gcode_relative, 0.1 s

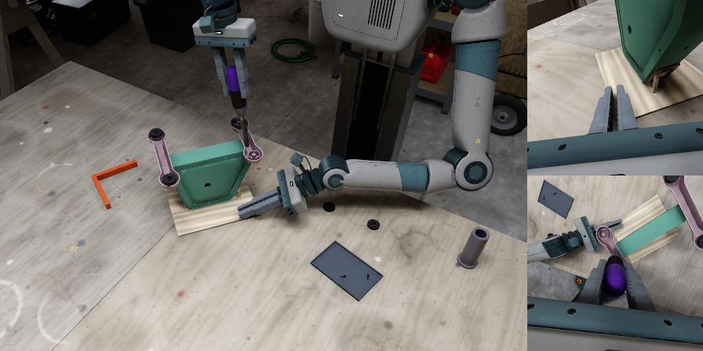R 511 -139 339, 0 16 -99, 17 -97 -16, 33. L 583 -80 22, 56 -69 -46, -78 -63 -1, 8. Base. Camera 1266 411 976, -61 -38 -70, -54 84 0

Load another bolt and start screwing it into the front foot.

T1 G91 G1 X0.1 Y-0.9 Z0.3 A0.3 B0.1 C0.0 S23.2
T2 G91 G1 X0.0 Y0.0 Z0.0 A0.0 B0.0 C0.0 S9.0
